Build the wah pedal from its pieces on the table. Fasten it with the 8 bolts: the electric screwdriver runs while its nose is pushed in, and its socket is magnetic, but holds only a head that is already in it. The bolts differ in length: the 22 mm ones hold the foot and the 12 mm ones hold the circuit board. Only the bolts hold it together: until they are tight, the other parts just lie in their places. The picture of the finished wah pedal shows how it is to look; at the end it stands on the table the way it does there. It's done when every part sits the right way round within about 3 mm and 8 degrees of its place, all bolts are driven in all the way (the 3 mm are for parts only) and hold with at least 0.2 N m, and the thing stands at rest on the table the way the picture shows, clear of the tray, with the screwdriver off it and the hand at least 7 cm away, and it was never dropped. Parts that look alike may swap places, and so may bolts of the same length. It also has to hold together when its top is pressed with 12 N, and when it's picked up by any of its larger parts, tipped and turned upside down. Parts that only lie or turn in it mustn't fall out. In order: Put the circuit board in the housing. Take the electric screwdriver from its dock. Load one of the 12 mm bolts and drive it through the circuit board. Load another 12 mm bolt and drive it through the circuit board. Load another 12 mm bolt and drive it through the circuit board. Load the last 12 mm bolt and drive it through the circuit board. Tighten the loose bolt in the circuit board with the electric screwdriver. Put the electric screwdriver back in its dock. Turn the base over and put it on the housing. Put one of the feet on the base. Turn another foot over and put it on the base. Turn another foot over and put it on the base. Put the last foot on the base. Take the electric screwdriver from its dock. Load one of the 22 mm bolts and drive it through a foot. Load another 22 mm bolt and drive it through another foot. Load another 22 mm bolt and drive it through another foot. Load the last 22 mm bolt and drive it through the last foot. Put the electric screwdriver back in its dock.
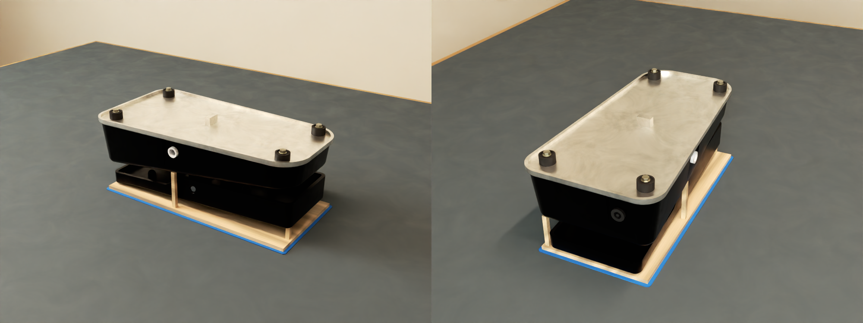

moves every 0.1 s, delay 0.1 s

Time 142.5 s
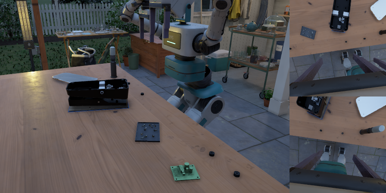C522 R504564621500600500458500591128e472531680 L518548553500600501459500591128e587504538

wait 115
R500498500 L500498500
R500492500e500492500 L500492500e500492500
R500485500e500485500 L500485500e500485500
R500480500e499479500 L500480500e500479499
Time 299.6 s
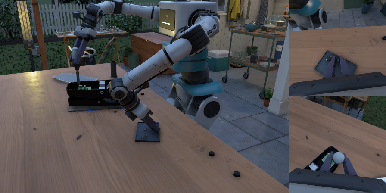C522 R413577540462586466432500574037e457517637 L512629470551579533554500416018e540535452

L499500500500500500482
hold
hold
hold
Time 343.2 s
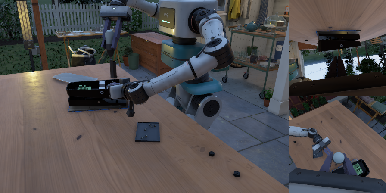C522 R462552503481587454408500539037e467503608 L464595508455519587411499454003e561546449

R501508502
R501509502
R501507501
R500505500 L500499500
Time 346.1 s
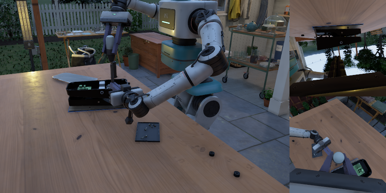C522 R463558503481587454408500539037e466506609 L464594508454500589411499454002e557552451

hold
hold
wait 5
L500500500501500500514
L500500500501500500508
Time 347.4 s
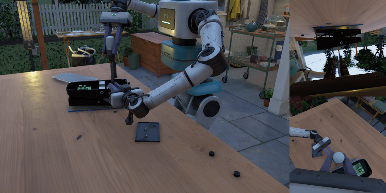C522 R463558503481587454408500539037e466506609 L464594508454499589411499454010e557553451

R500496500 L503500496
R500495500 L504501493
R498494501 L506501489
R494494504500501500500 L508501485501500501500
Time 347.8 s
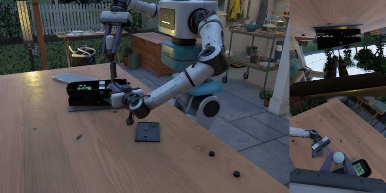C522 R463557503481587454408500539037e466506609 L465594506454499589411499454010e559552450

R487496508500503500500 L509502480
R480499511500504500500 L509502477
R474502515500505501500 L509502475
R467505521499506501500 L509502475499500499500
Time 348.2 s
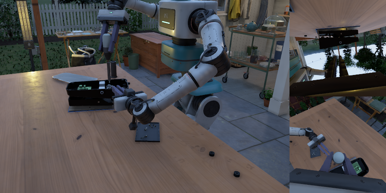C522 R457556506479587455409500542037e465506612 L468595498454498589411499454010e560553450

R464508525499506500500 L507500481
R462510527500506499500 L504499491
R465513524501506500500 L501500498
R471516520501506500500
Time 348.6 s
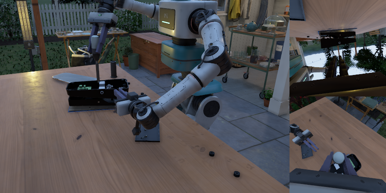C522 R442560517475586456413500550037e461509621 L471595490454499589411499454010e561552450

R478519515501505500500
R484519511500503500500
R490518506500502500500
R495516503
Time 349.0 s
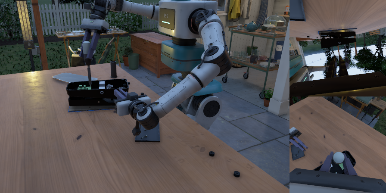C522 R432568524472587459417500556037e459513626 L471595490454499589411499454010e560552450

R498512501
hold
hold
hold
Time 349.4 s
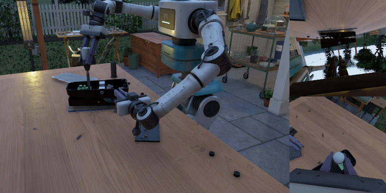C522 R430574524472587459417500556037e458516627 L471595490454499589411499454010e560552450

hold
hold
hold
hold
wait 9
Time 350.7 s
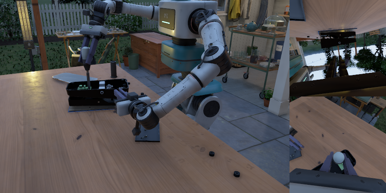C522 R430574524472587459417500556037e458516627 L471595490454499589411499454010e560552450

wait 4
R499500501
hold
R499501501
R500502500
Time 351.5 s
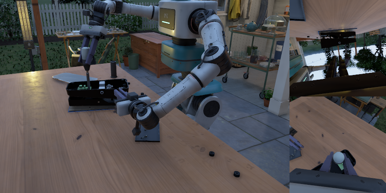C522 R430574525472587459417500556037e458516627 L471595490454499589411499454010e560552450

R500504500
R501504500
R500504501
R500503501
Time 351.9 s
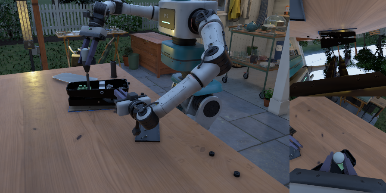C522 R430576525472587459418500557037e458517627 L471595490454499589411499454010e560552450

R500502500
hold
R500501500
hold
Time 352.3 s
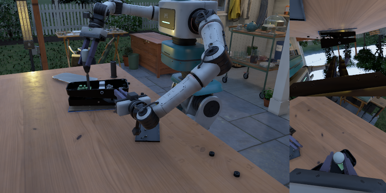C522 R430576525472587459418500557037e458517627 L471595490454499589411499454010e560552450

hold
hold
R500502500
R500504499
R500505499
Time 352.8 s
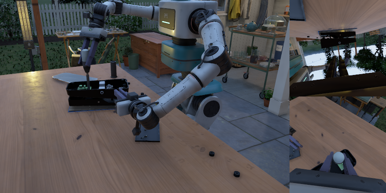C522 R430576525472587459417500556037e458517627 L471595490454499589411499454010e560552450

R499505499
hold
R499504500
R500504500
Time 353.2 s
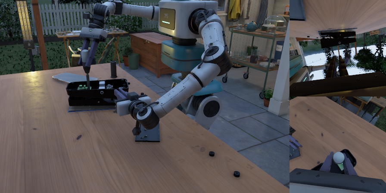C522 R430577525472587459417500556037e458517627 L471595490454499589411499454010e560552450

R500505501
hold
R500505500
hold
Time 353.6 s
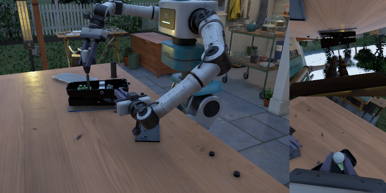C522 R430577525472587459417500556037e458518627 L471595490454499589411499454010e560552450

hold
hold
hold
hold
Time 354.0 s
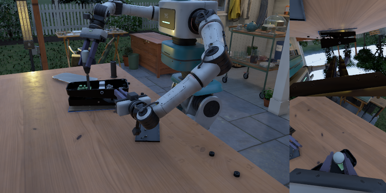C522 R430577525472587459418500557037e458518627 L471595490454499589411499454010e560552450

hold
R500504500
hold
R500504500
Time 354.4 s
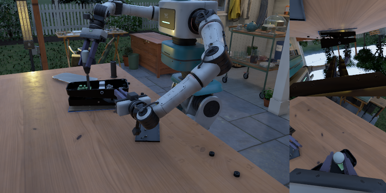C522 R430577525472587459418500557037e458518627 L471595490454499589411499454010e560552450

hold
R500504500
R500505500
R500505501
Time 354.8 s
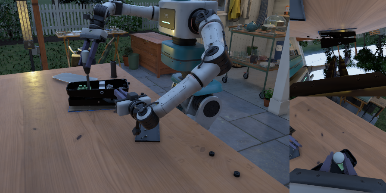C522 R430578525472587459418500557037e458518627 L471595490454499589411499454010e560552450

hold
R500505500
hold
hold
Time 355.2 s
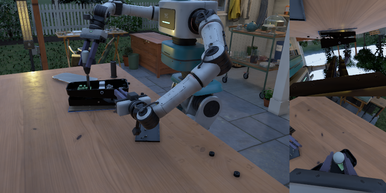C522 R430578525472587459418500557037e457518627 L471595490454499589411499454010e560552450

hold
hold
hold
R500505500
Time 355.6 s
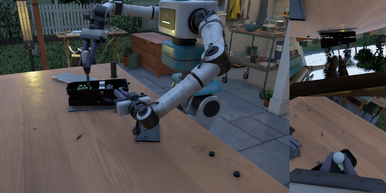C522 R430578525472587459417500556037e457518627 L471595490454499589411499454010e560552450

hold
hold
hold
hold
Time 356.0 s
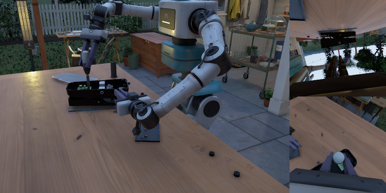C522 R430578525472587459418500557037e457518627 L471595490454499589411499454010e560552450

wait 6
R500503500
R500499500
R500497500
R500498500
R500496500
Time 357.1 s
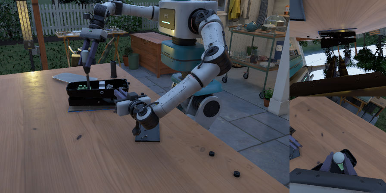C522 R430577525472587459418500557037e458518627 L471595490454499589411499454010e560552450

R500491500
R497485500500501500500
R493481499500503500500
R488485498500506500500
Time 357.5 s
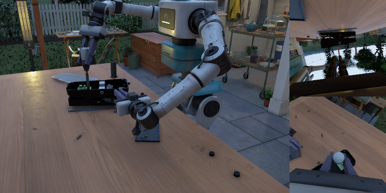C522 R429574525471587459418500557037e458516627 L471595490454499589411499454010e560552450

R482487498499508501500
R479493498499509501500
R478500498500510500500
R481506498500508500500
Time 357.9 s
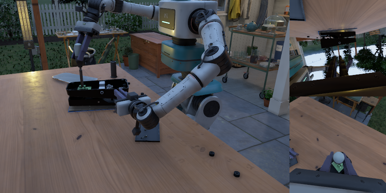C522 R421570524466587463426500567037e459514624 L471595490454499589411499454010e560552450

R486510498500506501500
R492509499
R497504500500501500500
hold
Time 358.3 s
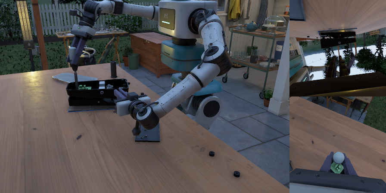C522 R415574523464587466431500572037e459516619 L471595490454499589411499454010e560552450

hold
R501499500
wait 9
R500500501
R500502501
R500504501
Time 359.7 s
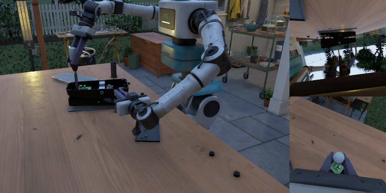C522 R415574523464587466431500572037e459516619 L471595490454499589411499454010e560552450

R500504500
R500504500
R500504500
R501505500
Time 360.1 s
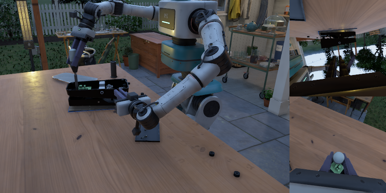C522 R415576523464587466431500572037e459517619 L471595490454499589411499454010e560552450

R501506499
R501506499
hold
R500505501
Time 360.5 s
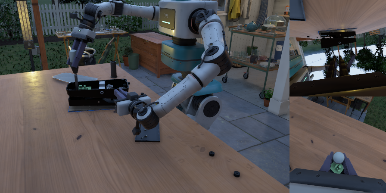C522 R415577523464587466431500572037e459518619 L471595490454499589411499454010e560552450

hold
R499505501
R498505500
hold
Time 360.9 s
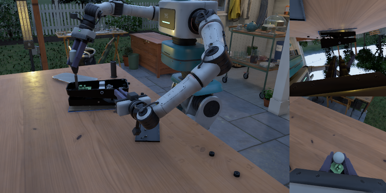C522 R415577524464586465431500572037e459518620 L471595490454499589411499454010e560552450

R500505499
R501505500
R501505500
R500507501
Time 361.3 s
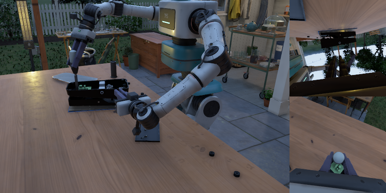C522 R415577523464587466431500572037e459518619 L471595490454499589411499454010e560552450

R499508501
hold
R499507500
hold
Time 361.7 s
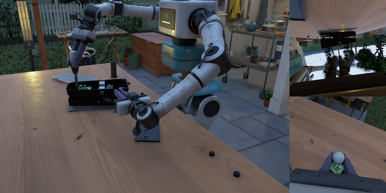C522 R415578524464586465431500572037e459518620 L471595490454499589411499454010e560552450

hold
hold
R500505500
hold
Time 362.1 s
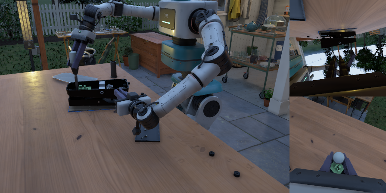C522 R415578523464587465431500572037e459519620 L471595490454499589411499454010e560552450

hold
hold
hold
R500506501
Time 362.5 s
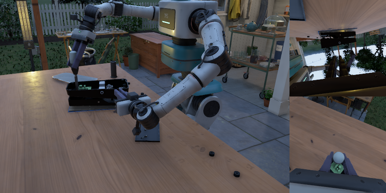C522 R415578523464587466431500572037e459519620 L471595490454499589411499454010e560552450

hold
hold
R500506500e500499499
hold
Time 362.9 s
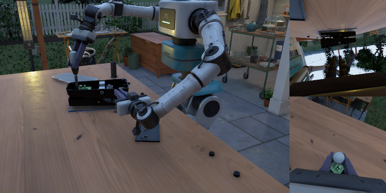C522 R415578524464586465431500572037e459519620 L471595490454499589411499454010e560552450

R500506500
hold
hold
hold
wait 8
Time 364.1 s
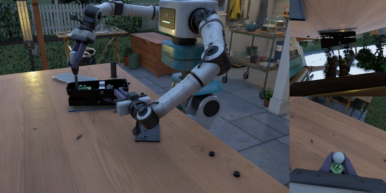C522 R415578523464586465431500572037e459518620 L471595490454499589411499454010e560552450

R500505500
R501501500
R501497500
R500497500
R499497501
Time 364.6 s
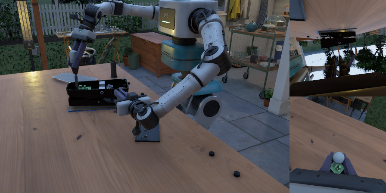C522 R416577523463586466431500572037e459517620 L471595490454499589411499454010e560552450

R499492501
R500487502500501500500
R501481504500503500500
R503481507500505500500
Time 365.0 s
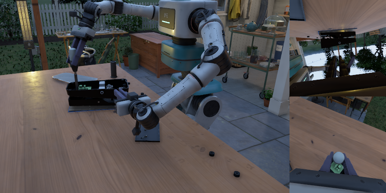C522 R415574524464587466432500573037e459516620 L471595490454499589411499454010e560552450

R506478514501510499500
R509478521501514499500
R510478528502519499500
R511480535502523498500
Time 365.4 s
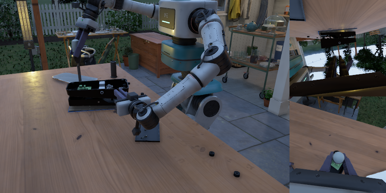C522 R418565531459587473445500584037e460510623 L471595490454499589411499454010e560552450

R514482541502526498500
R515483545502528498500
R516484547503528498500
R516484548503528498500
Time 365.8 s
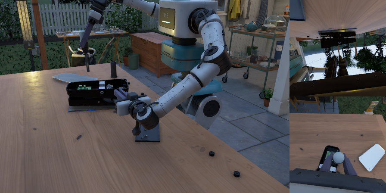C522 R424557549454589493482499598037e462501628 L471595490454499589411499454010e560552450

R516485549503528499500
R516485551504527499500
R516485553504527499500e508482518
R515486554503527499500e514473520
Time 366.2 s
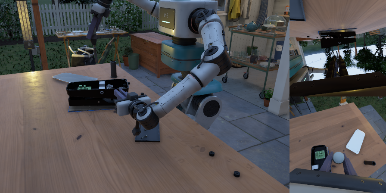C522 R431550571457589514522495597037e464495635 L471595490454499589411499454010e560552450

R515488554503527499500e520467521
R515489553503526500500e522469520
R515491553503526500500e522473521
R516492554503526500500e519481523
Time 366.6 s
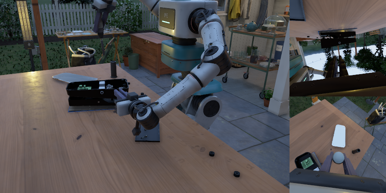C522 R439545597468588535561491578037e474480647 L471595490454499589411499454010e560552450

R516492553503526500500
R515493553503526501500
R514497553503526501500e509499529
R513500553503526501500
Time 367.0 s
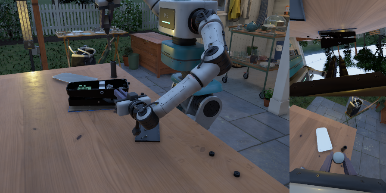C522 R444543617480586546584490553037e478478656 L471595490454499589411499454010e560552450

R512502552503527501500
R511504551502527502500
R509509550502527503500e509509532
R507515546501528503500
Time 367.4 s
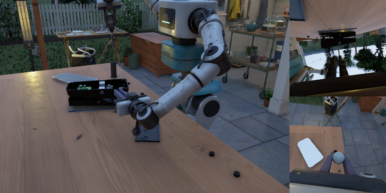C522 R450545639498585553598492516037e481480669 L471595490454499589411499454010e560552450

R505520538501528503500
R502525530500526503500
R499529521500523504500
R498530514499520504500
